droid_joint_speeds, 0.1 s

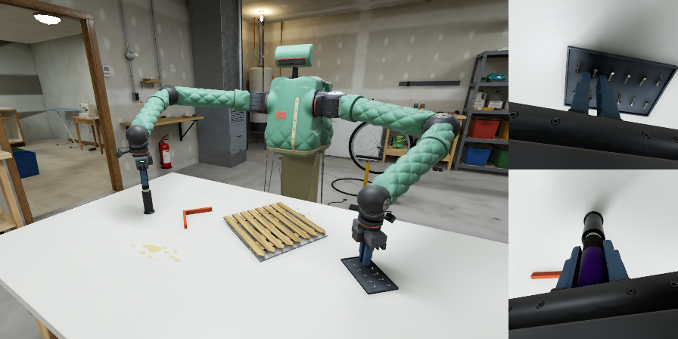R joints 101 49 -117 86 -81 72 -111, 871 -388 151, 0 1 -100, -56 -83 -1, 29. L joints 78 63 -98 89 -96 71 155, 789 527 23, 0 1 -100, 80 60 0, 11. Torso joints 672. Base. Camera 1536 539 539, -83 -46 -31, -48 88 0

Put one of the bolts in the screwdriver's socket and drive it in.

[0.00, 0.00, 0.00, 0.00, 0.00, 0.00, 0.00, 0.82, -0.03, 0.00, 0.00, -0.02, 0.00, -0.03, -0.02, 0.90, 0.000, 0.000, 0.000, 0.00]
